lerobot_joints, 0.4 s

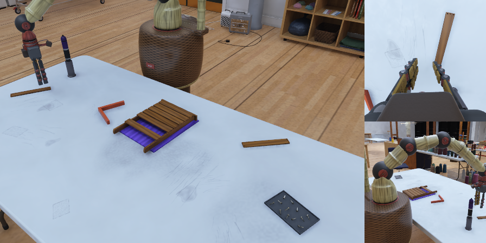R joints 23 48 23 59 1 50 -5, 710 -286 95, 0 1 -100, -31 -95 0, 44. Torso joints 259. Base. Camera 1422 1131 828, -66 -49 -58, -60 80 0
{"j1.pos": 23.0, "j2.pos": 48.2, "j3.pos": 22.9, "j4.pos": 59.3, "j5.pos": 0.6, "j6.pos": 49.9, "j7.pos": -5.5, "grip.pos": 34, "t1.pos": 259.1, "forward.pos": 0.0, "left.pos": 0.0, "turn_left.pos": 0.0}

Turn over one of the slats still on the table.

{"j1.pos": 26.8, "j2.pos": 58.6, "j3.pos": 17.2, "j4.pos": 48.0, "j5.pos": 0.1, "j6.pos": 55.7, "j7.pos": 2.3, "grip.pos": 34, "t1.pos": 259.1, "forward.pos": 0.0, "left.pos": -0.2, "turn_left.pos": 0.0}
